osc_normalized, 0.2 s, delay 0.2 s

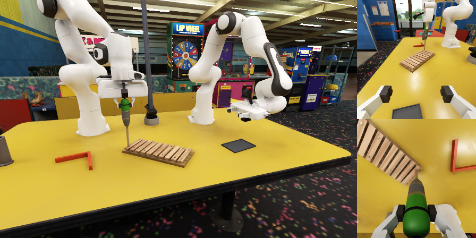R 368 -169 225, 0 0 -100, 1 -100 0, 36. L 450 339 172, 0 -99 -11, -100 0 0, 80. Camera 1155 -174 401, -91 29 -30, 30 95 1

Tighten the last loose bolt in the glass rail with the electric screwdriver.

[0.000, 0.000, 0.000, 0.000, 0.000, 0.000, 1.00, 0.000, 0.000, 0.000, 0.000, 0.000, 0.000, -1.00]
